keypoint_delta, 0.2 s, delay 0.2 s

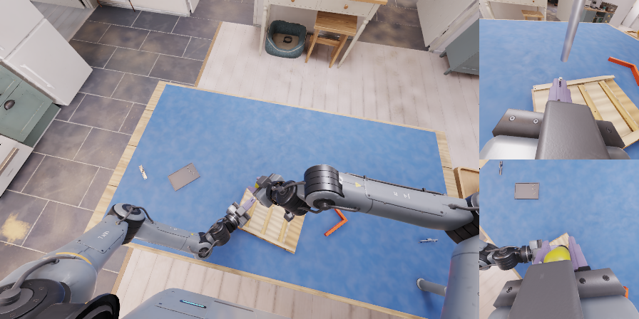R 59 631 147, -37 86 35, 70 1 71, 36. L 57 837 123, 65 37 66, 71 0 -70, 2. Base. Camera 932, 0 93 36, 100 0 0

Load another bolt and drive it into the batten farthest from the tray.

R470473512526500525475499473 L470501515509430515515430509 B500500500
